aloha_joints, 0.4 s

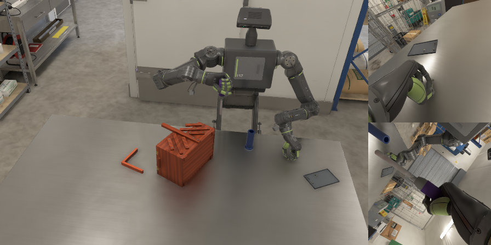R joints 64 57 -37 108 -49 53 53, 480 -121 1170, 74 66 -13, -67 74 -8, 0, tips 35 63 103, 20 37 69, 6 36 68, -9 33 64, -22 37 55. L joints 18 32 -39 115 -4 -95 97, 472 221 762, 26 -14 -95, -61 -79 -5, 0, tips 18 -41 105, 19 -54 107, 7 -45 63, -11 -42 56, -22 -42 51. Torso joints 372. Base. Camera 1960 -254 2090, -80 -5 -60, -7 100 1
[0.321, 0.559, -0.676, 2.006, -0.074, -1.654, 1.697, 0.00, 0.018, -0.041, 0.105, 0.019, -0.054, 0.107, 0.007, -0.045, 0.063, -0.011, -0.042, 0.056, -0.022, -0.042, 0.051, 1.109, 0.995, -0.648, 1.892, -0.855, 0.931, 0.923, 0.00, 0.035, 0.063, 0.103, 0.020, 0.037, 0.069, 0.006, 0.036, 0.068, -0.009, 0.033, 0.064, -0.022, 0.037, 0.055, 0.372, 0.000, 0.000, 0.000]

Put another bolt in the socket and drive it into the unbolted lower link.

[0.322, 0.639, -0.579, 2.112, 0.114, -1.558, 1.590, 0.00, 0.021, -0.051, 0.100, 0.021, -0.044, 0.100, 0.007, -0.045, 0.063, -0.011, -0.043, 0.056, -0.021, -0.042, 0.051, 1.198, 0.829, -0.762, 1.831, -0.979, 0.847, 1.011, 0.00, 0.034, 0.066, 0.101, 0.021, 0.044, 0.057, 0.006, 0.044, 0.059, -0.009, 0.044, 0.052, -0.022, 0.037, 0.055, 0.372, 0.000, 0.000, 0.000]
